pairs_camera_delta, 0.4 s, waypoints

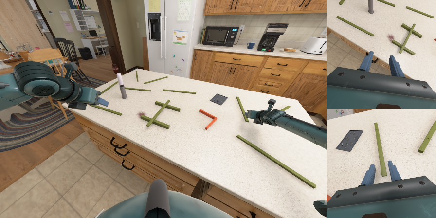R 561 38 702, 24 -1 97, 95 19 -23, 36. L -266 -25 451, 8 20 98, 99 8 -10, 45. Base. Head -2 39. Camera 525, 0 -78 -63

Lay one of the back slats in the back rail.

R: position x=+10 y=+1 z=+47 rotation rx=+0.0 ry=-0.1 rz=-0.1 | L: position x=+0 y=+0 z=+0 | base forward=+0 left=+0 turn_left=+0.0
